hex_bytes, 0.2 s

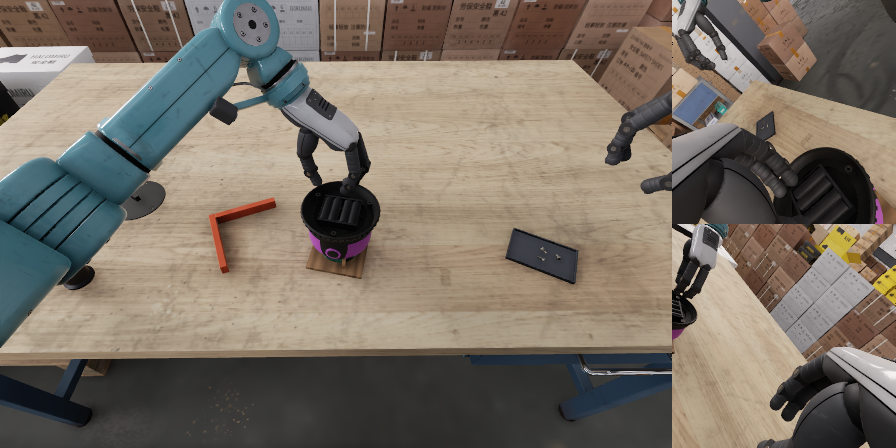R 345 246 292, -9 98 19, -41 -21 89, 29, tips 15 25 124, 24 69 125, 6 69 125. L -8 341 376, 0 100 0, -98 0 22, 30, tips 15 -25 124, 24 -69 125, 6 -69 125. Base. Head 0 50. Camera 501, 0 76 65, 100 0 0

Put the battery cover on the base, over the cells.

800800800800800800B158008008008008008008008008007FC7FF8007FA811801B1980080080080080080080080080099A957801800800
